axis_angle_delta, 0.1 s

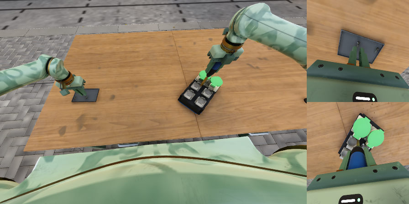R 484 -327 185, 3 0 -100, 0 -100 0, 36. L 499 381 45, 0 -1 -100, -2 100 -1, 9. Base. Camera 141 -5 561, 45 -4 -89, -9 -100 0

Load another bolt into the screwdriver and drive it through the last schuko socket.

right position: -0.1 0.0 -0.5; rotation: 0.66 0.74 -0.12 0.4; gripper: 2.6
left position: 0.0 -0.1 -0.6; rotation: 0.71 -0.01 0.70 0.7; gripper: 1.0
base: 0.0 0.0 0.0
